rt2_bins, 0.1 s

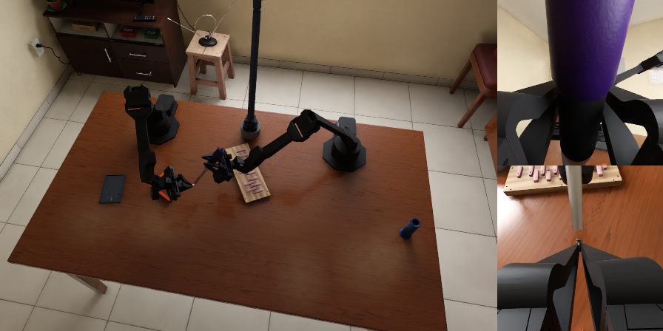R 412 -192 91, -34 63 -70, 88 47 0, 2. L 373 -118 244, 37 -73 58, -89 -46 0, 29. Camera 1114 200 1395, -54 -10 -83, -18 98 -1

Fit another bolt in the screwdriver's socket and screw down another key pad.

0 128 128 128 128 128 128 255 128 128 128 128 128 128 180
